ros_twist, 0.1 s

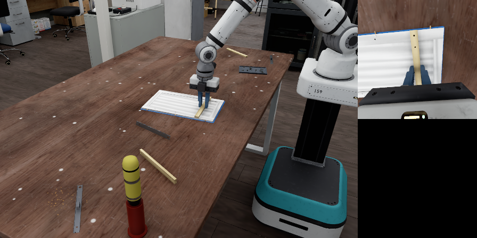R 410 -460 22, 0 0 -100, -9 100 0, 16. Base. Camera 1450 -61 603, -77 -38 -51, -44 90 0

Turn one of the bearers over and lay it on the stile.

twist: {linear: {x: 0.001, y: 0.000, z: 0.005}, angular: {x: 0.01, y: 0.03, z: 0.00}}
gripper: {position: 0.034}
cmd_vel: {linear: {x: 0.000, y: 0.000}, angular: {z: 0.00}}
